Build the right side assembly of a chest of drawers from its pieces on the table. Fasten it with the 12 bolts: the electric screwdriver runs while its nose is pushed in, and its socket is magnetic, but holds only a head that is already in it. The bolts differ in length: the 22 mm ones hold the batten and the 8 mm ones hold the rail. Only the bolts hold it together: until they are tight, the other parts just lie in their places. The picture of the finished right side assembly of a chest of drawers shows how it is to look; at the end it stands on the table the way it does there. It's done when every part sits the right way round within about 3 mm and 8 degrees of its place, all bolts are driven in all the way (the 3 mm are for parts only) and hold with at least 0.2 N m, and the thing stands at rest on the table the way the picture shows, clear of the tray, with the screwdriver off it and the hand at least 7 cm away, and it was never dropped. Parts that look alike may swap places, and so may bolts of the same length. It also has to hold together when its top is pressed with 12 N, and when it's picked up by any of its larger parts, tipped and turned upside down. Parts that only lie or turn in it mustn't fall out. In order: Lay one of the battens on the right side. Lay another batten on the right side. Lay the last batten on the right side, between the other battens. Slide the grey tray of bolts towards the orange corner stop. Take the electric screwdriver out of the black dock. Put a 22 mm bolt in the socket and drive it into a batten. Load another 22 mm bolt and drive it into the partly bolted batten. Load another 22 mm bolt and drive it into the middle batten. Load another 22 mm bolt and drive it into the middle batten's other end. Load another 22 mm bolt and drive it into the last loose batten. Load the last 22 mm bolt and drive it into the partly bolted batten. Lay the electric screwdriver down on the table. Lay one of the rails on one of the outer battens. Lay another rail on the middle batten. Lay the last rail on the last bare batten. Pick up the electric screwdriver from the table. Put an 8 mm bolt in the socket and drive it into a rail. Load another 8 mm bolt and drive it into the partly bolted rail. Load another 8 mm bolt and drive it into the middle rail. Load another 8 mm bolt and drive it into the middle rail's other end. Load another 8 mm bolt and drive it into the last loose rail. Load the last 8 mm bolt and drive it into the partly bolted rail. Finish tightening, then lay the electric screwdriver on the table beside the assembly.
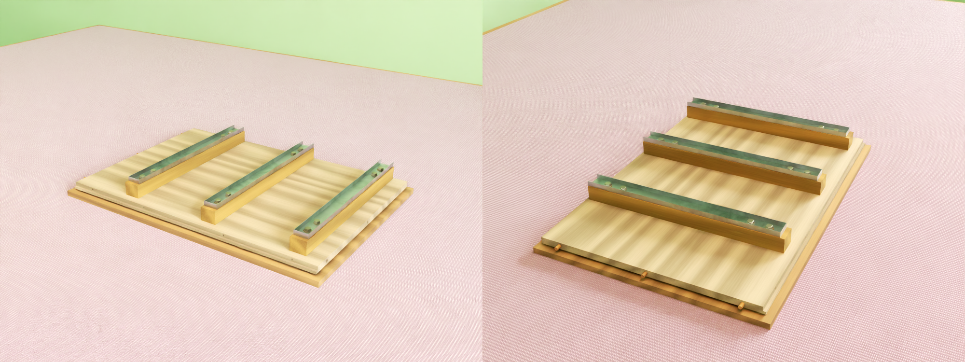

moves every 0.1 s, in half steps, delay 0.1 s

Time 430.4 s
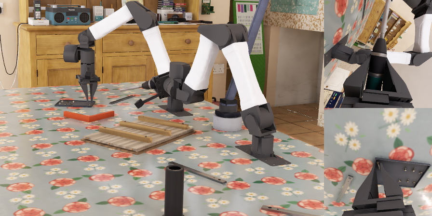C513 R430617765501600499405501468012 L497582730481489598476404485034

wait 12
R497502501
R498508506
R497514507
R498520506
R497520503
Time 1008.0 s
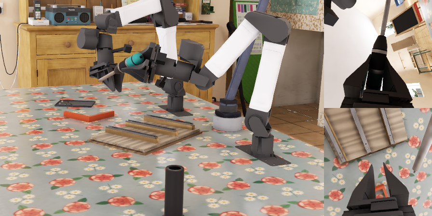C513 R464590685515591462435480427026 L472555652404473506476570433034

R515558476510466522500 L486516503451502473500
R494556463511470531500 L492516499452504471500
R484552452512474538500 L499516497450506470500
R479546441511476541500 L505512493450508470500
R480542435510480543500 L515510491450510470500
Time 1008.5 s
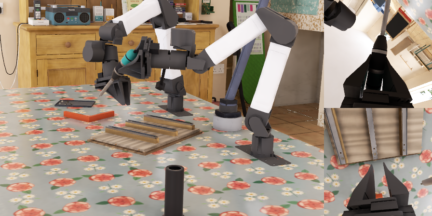C513 R471600681515594471453481414026 L469557652401492511487553416034

R482536429508484543495 L524512489450512470500
R492528427508488538500 L535512484451512468500
R502520425504494532488 L543512481451514468500
R521512424500502522500 L550510475451516466500
R542506427497508512495 L558508470453518467500
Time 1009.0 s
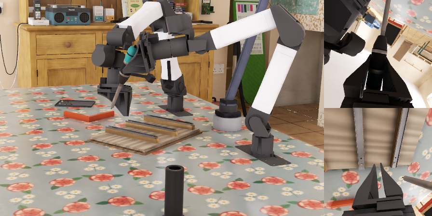C513 R471606668499597477470478407012 L473558650402514515490530405034

R559504427495514502500 L565508469455520468500
R564504432495516496495 L572512470457520469500
R558516444496516494500 L564522473464520472500
R546528459496514494500 L551528478470518479500
R527536472497512497500 L528528481
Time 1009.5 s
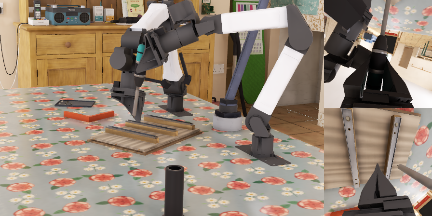C513 R482608656496597475469475408000 L483559644408535517485509402034

R512540483 L508518486489510500500
R502534486 L495506491494506508500
R496526490 L489496495
R494516489 L485482500
R493510491
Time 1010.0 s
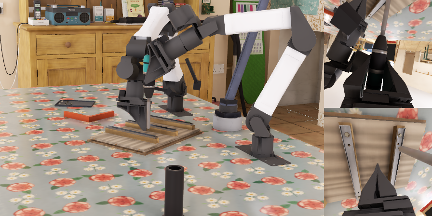C513 R487614653497597476465476409000 L488568641413547517481501402034

hold
hold
hold
hold
hold
hold
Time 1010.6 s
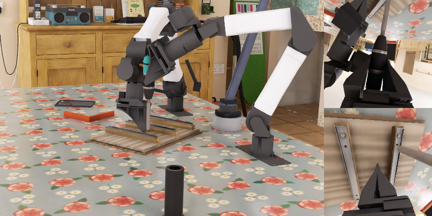C513 R486615652497597474465475410000 L488568640413546518480501402034

hold
hold
hold
hold
hold
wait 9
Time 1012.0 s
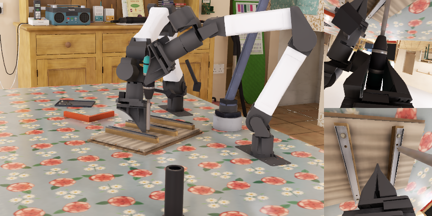C513 R486615652497597474464475410000 L488568640413546518480501402034

hold
hold
hold
hold
hold
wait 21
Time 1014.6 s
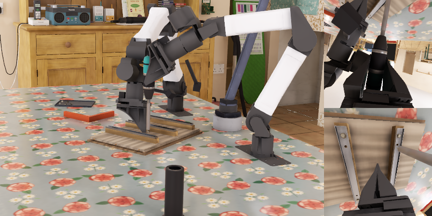C513 R486615653497597474464475410000 L488568640413546518480501402034

hold
hold
hold
hold
hold
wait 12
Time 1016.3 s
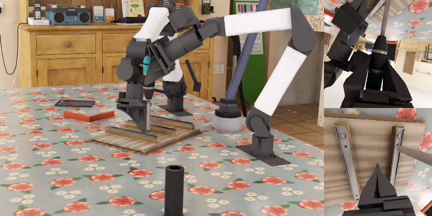C513 R486615653497597474464475410000 L488568640413546518480501402034

hold
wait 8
L481470503
L483472499
L484474497
L486478496
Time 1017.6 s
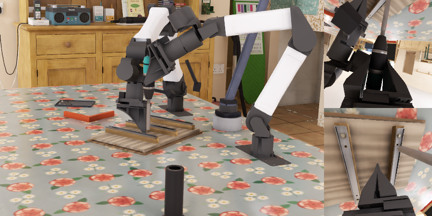C513 R486615653497597474464475410000 L488568640413546518481501402034

L486476496
hold
hold
hold
L482470506
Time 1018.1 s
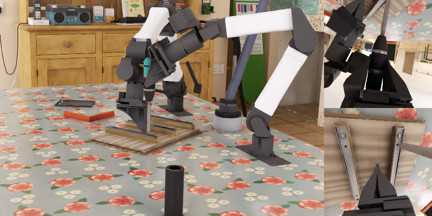C513 R486615653497597474464475410000 L488569639413546517481501402034

hold
hold
hold
hold
hold
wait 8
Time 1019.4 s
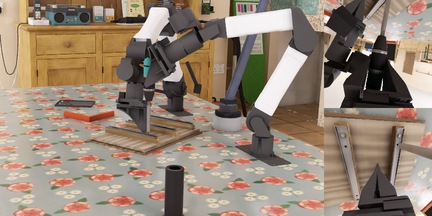C513 R486615653497597475464475410000 L488569639413546518481501402034

hold
hold
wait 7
L483472504
L485474505
L485476505
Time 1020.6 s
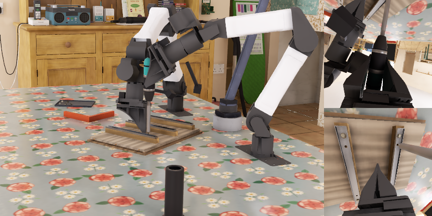C513 R486615653497597475464475410000 L488569639413546518481501402034

hold
L483474504
hold
hold
hold
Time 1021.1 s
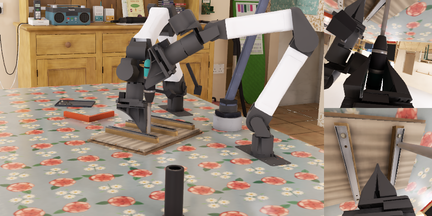C513 R486615653497597475464475410000 L488570639413546518481501402034

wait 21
L481468505
L479466504
L479468504
L481470503
L483472504
L483474504
L483476504
L483476504
L483476504
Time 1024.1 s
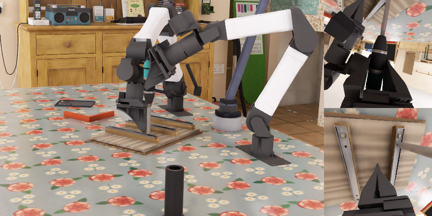C513 R486615653497597475464475410000 L488571638413546518481501402034

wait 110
L481470505
L480470507
hold
hold
hold
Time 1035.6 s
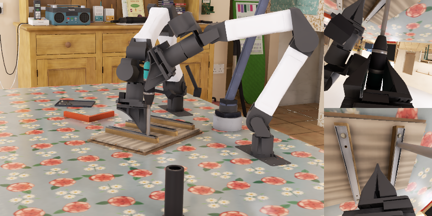C513 R486615653497597475464475410000 L488572639413546518480501402034

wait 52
R497504497
R497508497 L483472504
R497512497 L488482503501502509500
R496514498 L495494502499502502500
R497514503502502501500 L502508501499502497500
R497514507504502502500 L510518498496502494500
R496516509506502502500 L512522497497502492500
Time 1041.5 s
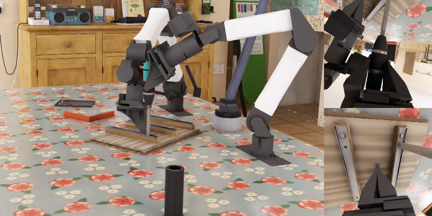C513 R486616653497597475464476410000 L488572639413546518480501402034

R497518512507502503500 L512522497
hold
L512520498
R495516513 L512520498
L512522498
L514522497
R497516512
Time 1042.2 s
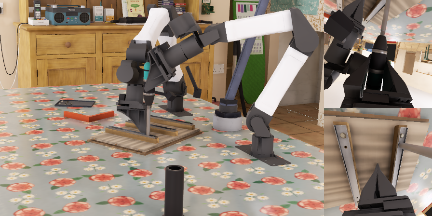C513 R486617653496597475464476410000 L488573638413546518480501402034

L513520499
L513522499496502490500
L512522498
hold
L510520496
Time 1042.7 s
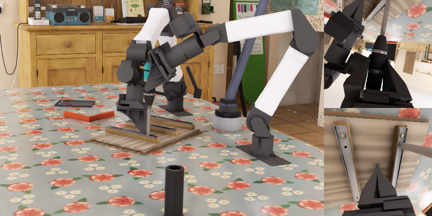C513 R487617653496597475465476410000 L489573639413546519480501402034

hold
L510520498
L509520499
hold
L510520498
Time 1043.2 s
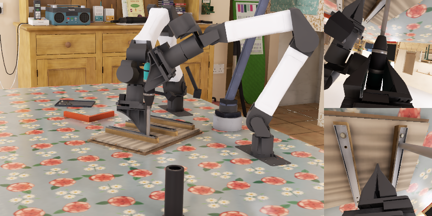C513 R487617653496597475465476410000 L488573639413546518480501402034

L510522496
L512522497
hold
L514522497
L512524497
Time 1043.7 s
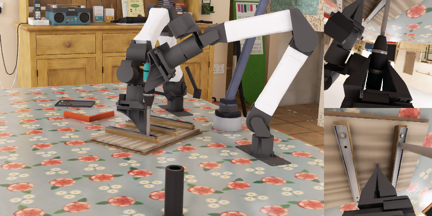C513 R487617653496597475464476410000 L488573639413547518480501402034

L512524498
hold
L510520498
L510520498
hold
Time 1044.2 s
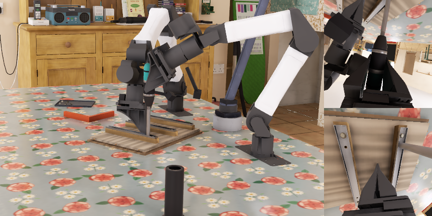C513 R487617653496597475464476410000 L488574639413546518480501402034

L510520498
hold
L509522495
hold
hold
